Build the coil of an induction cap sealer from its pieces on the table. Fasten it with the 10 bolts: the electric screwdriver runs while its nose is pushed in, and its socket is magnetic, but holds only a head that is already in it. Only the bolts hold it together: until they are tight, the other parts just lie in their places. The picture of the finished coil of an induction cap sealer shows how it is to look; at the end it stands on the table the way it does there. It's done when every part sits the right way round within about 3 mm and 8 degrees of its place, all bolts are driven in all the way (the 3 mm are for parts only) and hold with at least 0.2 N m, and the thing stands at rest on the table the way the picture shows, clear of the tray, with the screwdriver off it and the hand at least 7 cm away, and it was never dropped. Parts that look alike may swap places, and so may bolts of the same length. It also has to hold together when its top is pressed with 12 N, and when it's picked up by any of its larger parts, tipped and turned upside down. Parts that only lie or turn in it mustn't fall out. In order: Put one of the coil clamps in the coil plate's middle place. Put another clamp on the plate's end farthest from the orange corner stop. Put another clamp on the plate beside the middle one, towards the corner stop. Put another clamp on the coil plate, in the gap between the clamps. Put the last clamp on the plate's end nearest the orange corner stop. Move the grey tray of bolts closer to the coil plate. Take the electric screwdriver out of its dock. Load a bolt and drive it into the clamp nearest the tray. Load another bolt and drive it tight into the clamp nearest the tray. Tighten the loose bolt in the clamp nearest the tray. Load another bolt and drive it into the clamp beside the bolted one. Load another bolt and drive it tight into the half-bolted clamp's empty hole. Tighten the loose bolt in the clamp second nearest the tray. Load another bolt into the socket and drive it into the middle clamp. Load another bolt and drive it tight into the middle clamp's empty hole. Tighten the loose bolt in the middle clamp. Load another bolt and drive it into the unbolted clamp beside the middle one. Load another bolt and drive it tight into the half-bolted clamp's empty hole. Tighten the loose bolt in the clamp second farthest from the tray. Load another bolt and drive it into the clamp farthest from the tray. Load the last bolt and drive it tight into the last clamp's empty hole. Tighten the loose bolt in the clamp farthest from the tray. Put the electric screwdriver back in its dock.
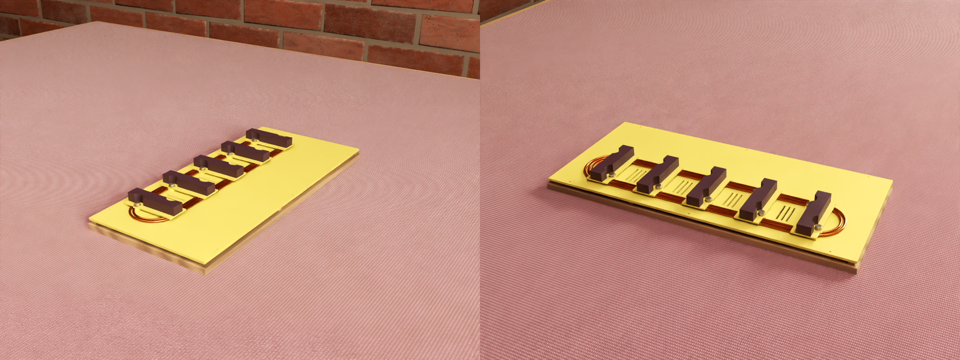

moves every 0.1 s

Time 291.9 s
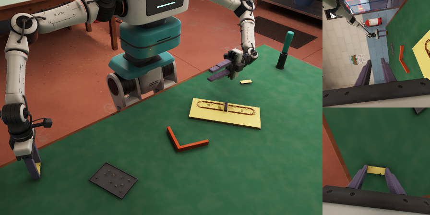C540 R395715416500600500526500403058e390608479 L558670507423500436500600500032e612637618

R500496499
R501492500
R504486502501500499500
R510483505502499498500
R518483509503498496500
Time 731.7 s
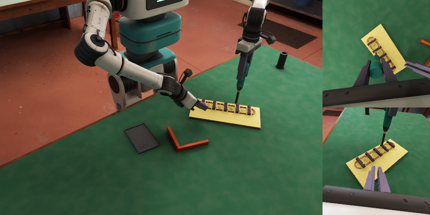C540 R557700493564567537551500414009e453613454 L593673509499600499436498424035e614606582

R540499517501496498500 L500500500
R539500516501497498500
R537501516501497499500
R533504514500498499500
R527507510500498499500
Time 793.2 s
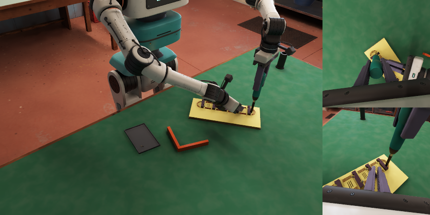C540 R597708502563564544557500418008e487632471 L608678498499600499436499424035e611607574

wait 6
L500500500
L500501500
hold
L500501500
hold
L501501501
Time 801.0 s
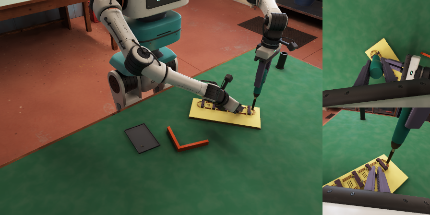C540 R597708502563564544557500418008e487632471 L609673498499600499435499424035e611605574

hold
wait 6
L500499500
L500495500
R498501499499500501500 L500491500
R496497498498500503500 L500488500
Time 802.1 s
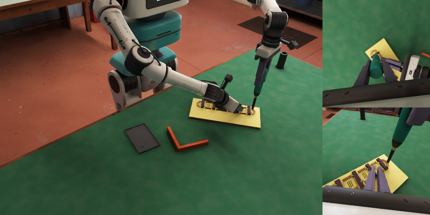C540 R596708501563564544557500418008e487632471 L609672498499600499435499424035e611604574

R494492496497500505500 L500487500
R489486494494500509500e509459488 L500487500
R483484490491502514500 L499489500
R477486486489506518500
R473490482489512519500
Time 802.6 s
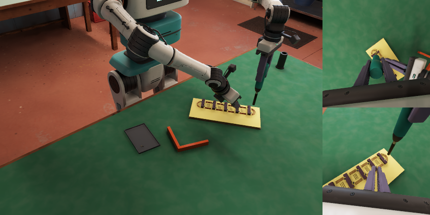C540 R589701497550581532554500416008e492608467 L609667498499600499436499424035e611602574

R471494480491519518500e519439513 L500499500
R471497481494525515500e515450517
R473500484497528511500 Le500497500
R474501485498529509500e515466523
R474500484499531508500e506479513
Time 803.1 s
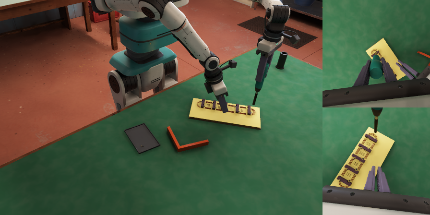C540 R574700487535594503511500401008e501580476 L609666498499600499435499424035e611601574

R471503484501534508500e500490504
R470502483502535508500e496494498 L496499498500500501500
R469502484503535508500e491502490 L491500498499500502500
R469502486504535508500e484509482 L482501496498500505500
R468503487504535508500e480514478 L473501494497500509500
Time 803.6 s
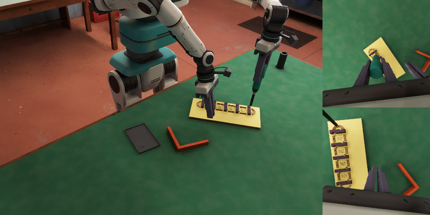C540 R558701477518598489448500414008e497579473 L605667497495600497436495424035e611602574

R469502488505535507500e476518477 L462502491496500512500
R470502489506535506500e472521477 L454502489495500514500
R469503489507534505500e469524477 L449502489495500515500
R470504489508534504500e465525477 L447501489495500516500
R471504490508534503500e464524480 L447502490494500516500
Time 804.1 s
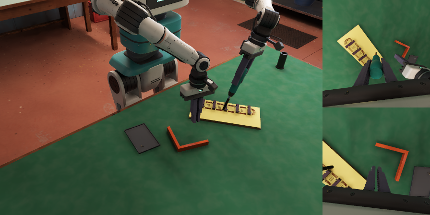C540 R541702471501600495407500464008e481590460 L580668491470595489440472425035e610609573

R471503490508535502500 L448503491494500516500
R472502491508534501500 L449502491495500516500
R473500491508534500500 L449499490495500516500
R473501491508534499500e458509491 L451499490495500515500
R473501489508534497500 L455500491495500514500
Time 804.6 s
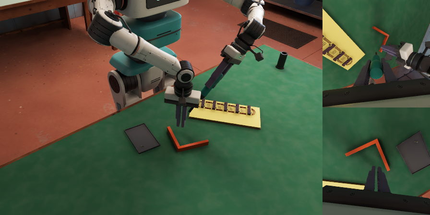C540 R526703465502599510404499529008e461596454 L552669485444580479452448429035e607620572

R474502488508534496500 L463501493495500512500
R475502488507534496500 L473500496496500509500
R475502488506534495500 L484500498498500505500
R475502488505534494500e448510507 L493499498499500503500
R475501487505534493500 L498499499e500500499
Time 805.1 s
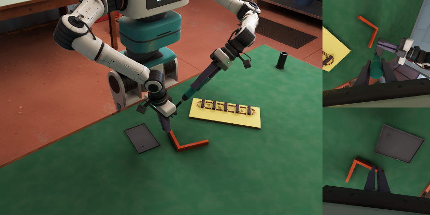C540 R511705459521597515442500581008e434599454 L539670483433570475460438432035e605628572

R476500485504534493500e451507514
R475502484503533493500 Le500495500
R472507484502530493500e456513520
R475507484500523494500
R476510487500517496500 L499500501
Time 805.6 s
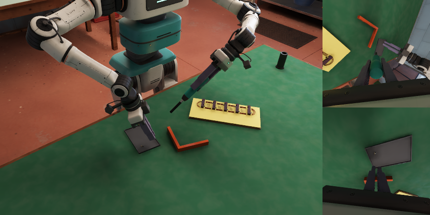C540 R497707451539592502495500600008e410604463 L539670483433570475460438432035e605628572

R483508490500510498500
R488509494500504500500
R494506496500501500500
R498502499
hold
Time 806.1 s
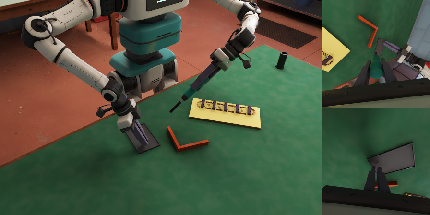C540 R491710447541591498505500600008e406605465 L539669483433570475460438432035e605627572

hold
hold
R500500500
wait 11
R500501500500500502500
R500503500500500504500
R500504499500500505500
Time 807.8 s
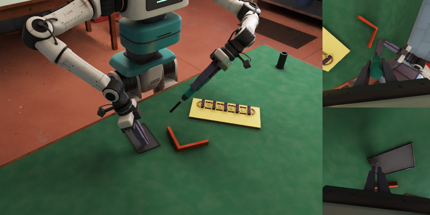C540 R492711447538593498505500600008e408605464 L539669483433570475460438432035e605627572

R499505499500500506500e508505495
R500507500500500506500
R499508500501500505500e507509497
R500506500
R499506501500500501500
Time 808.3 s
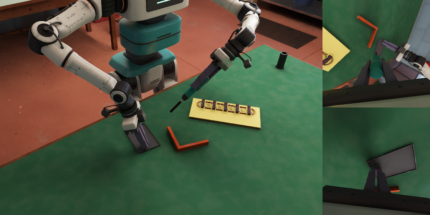C540 R491714447530596499505499600008e412608462 L539669483433570475460438432035e605628572

R500504500
R500503500
hold
hold
R500502500500500500497
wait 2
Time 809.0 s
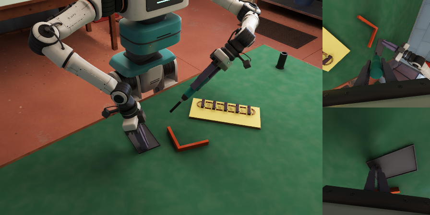C540 R491715447529596499505500600008e412608462 L539669483433570475460438432035e605628572

hold
R500502500500500500497
hold
hold
R500502500500500500505
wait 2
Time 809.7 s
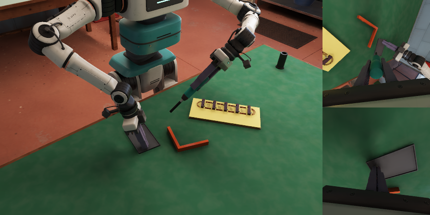C540 R491715447529596498505500600002e412608462 L539669483433570475460438432035e605628572

hold
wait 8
R499501500
R500498501
R500494501500498501500
R501489502500493501500
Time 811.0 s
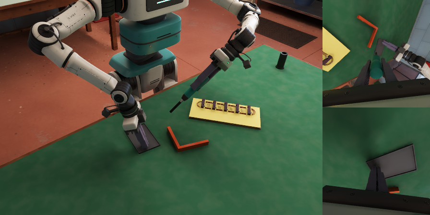C540 R491714447529596499504500600002e412608462 L539669483433570475460438432035e605628572

R501488504500486502500
R500489506500476504500
R500491508499467505500
R499494510498460506500
R499495511497456507500
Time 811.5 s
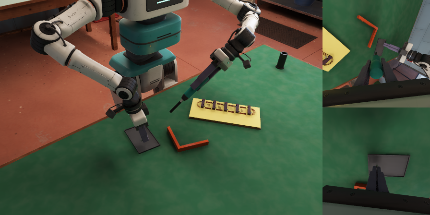C540 R491709451519598510455500589002e415606460 L539669483433570475460438432035e605628572

R499495510496454506500
R499496509495453505500
R499497508494453504500 L500500500
R500496508493454503500 L498500499
R501496508493454501500e509494497 L495499498
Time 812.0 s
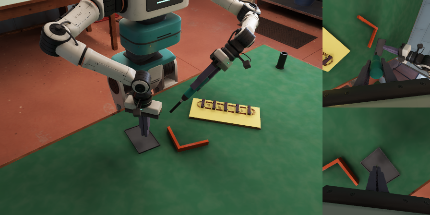C540 R491706455501600508402499522002e424606457 L539670482433570475460438432035e605628571

R501496508493453500500 L491498497
R502496508493453499500 L485499495
R502496508493454497500 L482500494
R504495507494454496500 L482498493
R504495509495454495500e490494503 L484498494
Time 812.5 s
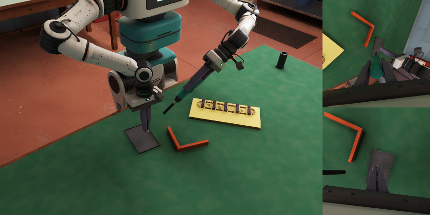C540 R493704460503600496422500438002e423604457 L531669479433570475460438432035e602627567

R505495509495454494500 L488499496
R505494510496454493500 L493499498
R505494511498454493500 L497498499
R505495511499455493500
R504496510500460494500
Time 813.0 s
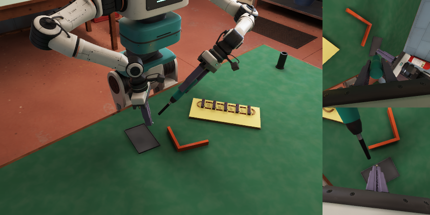C540 R496701466519598500497500400002e415602460 L527669478433570475460438432035e600627565

R502497508501468495500
R502498505501478496500 L500500500
R501499503500487498500
R500499502500494499500
R500500501500498500500
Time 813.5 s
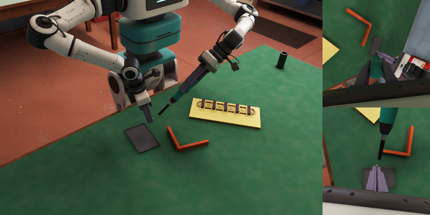C540 R496700468523597509534500406002e412602462 L527669478433570475460438432035e600627565

hold
R500500500
hold
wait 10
L498501500
L495503500
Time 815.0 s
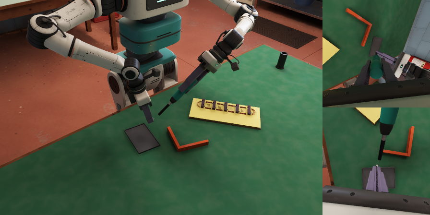C540 R496700468523597509534500406002e413602461 L527670478433570475460438432035e600628565

L493506500
L492506499
L492505499
L494504499
R500499500 L496503500
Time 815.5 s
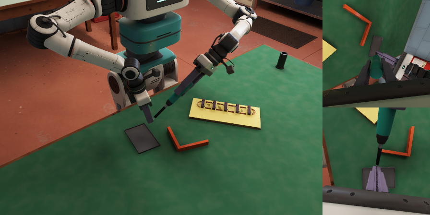C540 R496700468523597509534500406002e413602461 L523673478433570475460438432035e598629563

L498502500
L498502500
hold
L499500500
L499500500
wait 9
L498499500
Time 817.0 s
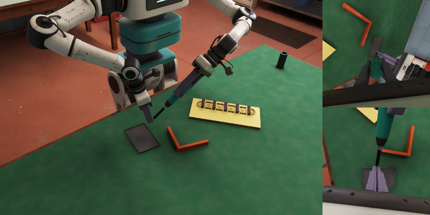C540 R496700468523597508534500406002e413602461 L522674477433570475460438432035e598630563

hold
L497499499
hold
L499500499
L500500499
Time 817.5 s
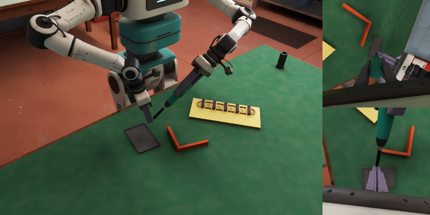C540 R496700468523597508534500406002e413602461 L522674477433570475460438432035e598629563

L500501500
L499501502
L498500502
hold
L497500500
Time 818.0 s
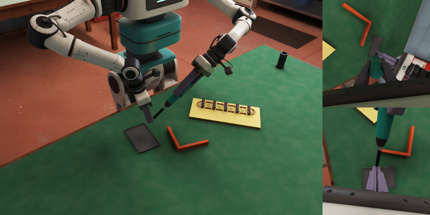C540 R496700468523597509534500406002e413602461 L522674478433570475461438432035e598630563

L497501499
L497502498
L496503498
L495503498
L494503498
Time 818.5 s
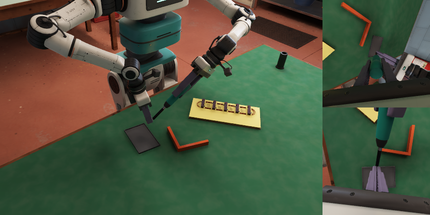C540 R496700468522597508534500406002e413602461 L521674477433570476460438432035e597630562

hold
L496501499
hold
R503498502501499496500
R504499502503499491500 L497500500
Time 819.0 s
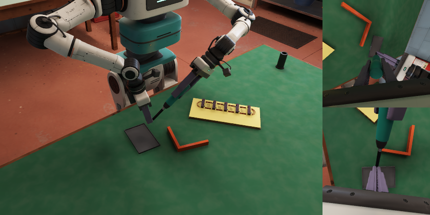C540 R496700468523597508534500406001e412602462 L520675477434571476460439432035e597630561

R504500503505500487500 L496500500
R505499502506500484500
R505499502506500483500
R505499502505500483500
R505499502505500484500
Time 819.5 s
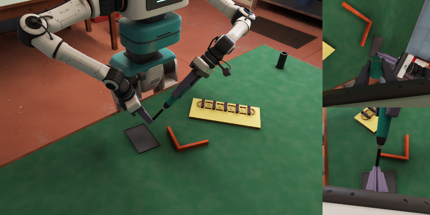C540 R496701469544588517534501406002e401604469 L521675477434572476459440431035e597629561

R505499502506500484500 L495499498
R504499502506500484500
R503498501504500488500
R504497501501500493500
L497499499
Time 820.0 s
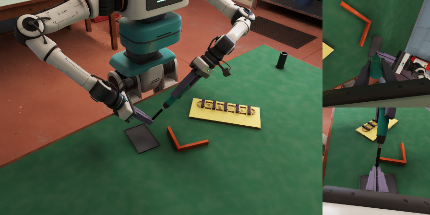C540 R497701469564573523533500406003e398606472 L520675477434571476460439432035e596630561

R504497502501499498505 L498499500
R503497502 L500498501
L501498501
L501498501
hold
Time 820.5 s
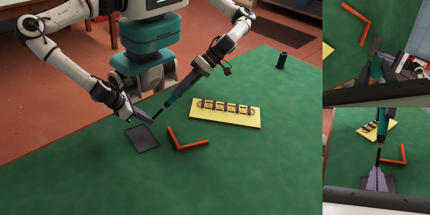C540 R498701469565572523534500406002e398606472 L521674477433570475460438432035e597630562

hold
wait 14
R501500501500500500515
R501500501500500500507
hold
hold
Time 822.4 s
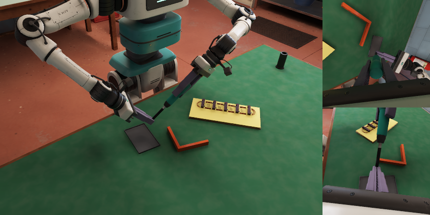C540 R498701469565572523534500406005e398606472 L521674477433570475460438432035e597630562

hold
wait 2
L500498500
L502496501
L508493503500500500500
L516492505501500498500
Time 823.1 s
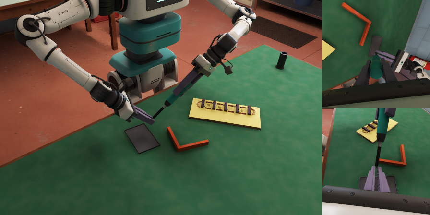C540 R498701469565572524534500406008e398606472 L522673478433570476460439432035e598629563

L526492508502500495500
L535493511502500493500
R503500501 L543494514503500491500
R508500503 L548495516504500488500
R516499505500499499500 L549497516505500487500
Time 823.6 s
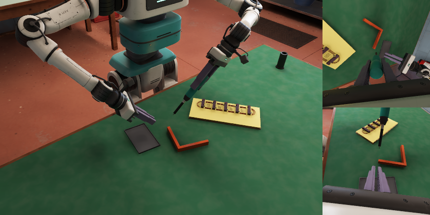C540 R500701470565572524534500406008e399606471 L542669484445581479451449429035e605621569

R523499507500498499500 L549498516505500487500
R531500510501497499500 L550498516505500487500
R537500511501497499500 L550497517504500487500
R541499512500497499500 L550497516504500487500
R542498512500497499500e539501480 L550497516505500487500
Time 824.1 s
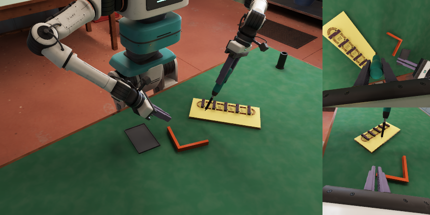C540 R517700475565571528539500408008e413609462 L569669494467594487441469425035e611611575

R543499513500497499500 L550497516505500488500
R543500512500497499500 L551497516504500488500
R542500514501497499500 L550497516504500487500
R541499515501497498500 L547497516504500487500
R541499516500497498500 L539501513504500490500
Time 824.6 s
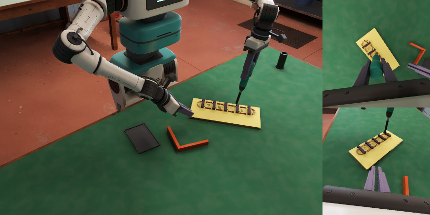C540 R541700483564569533545501411008e436611454 L597667503490599495436490424035e614605580

R541499515500497499500 L529506511503500492500
R542499513500497499500 L518509507502500495500
R541499513500497498500e540505501 L509510504501500497500
R541499513500497498500 L503509501
R542498513501497499500 L499506500
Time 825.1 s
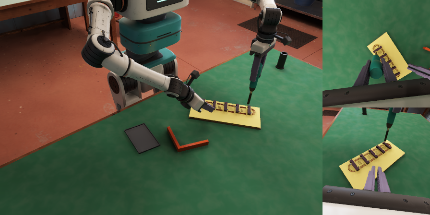C540 R564700491564567537550500414008e458614454 L606672506499600499436499423035e614606582

R543498514501497499500
R542500514500497499500 L499500500
R541500513500497498500
R540501513501498498500
R535504510500498499500
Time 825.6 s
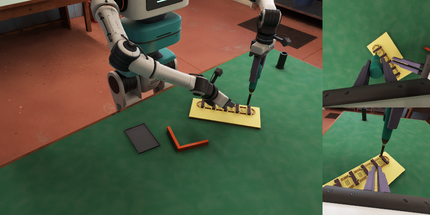C540 R587700498563565542556501417008e478622462 L606673506499600499436499423035e614606582

R528508508500498499500
R519511505
R511513503
R506512501
R502511501
